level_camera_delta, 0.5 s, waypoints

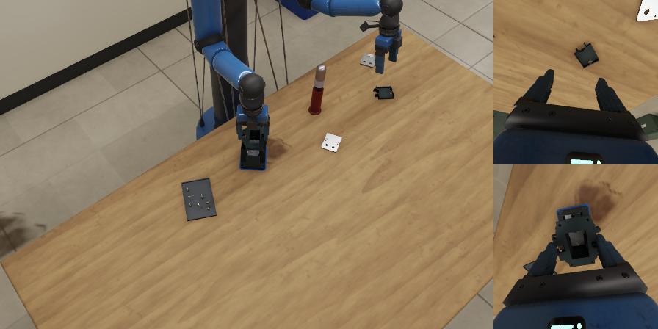R 13 1231 1003, 2 100 0, 100 -2 -6, 75. L 493 1200 1303, 12 97 -19, 66 6 75, 80. Base. Camera 1359, -1 81 58, 100 1 0

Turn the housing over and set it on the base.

R498505500500500502490 L504502507506499496500 B500500500
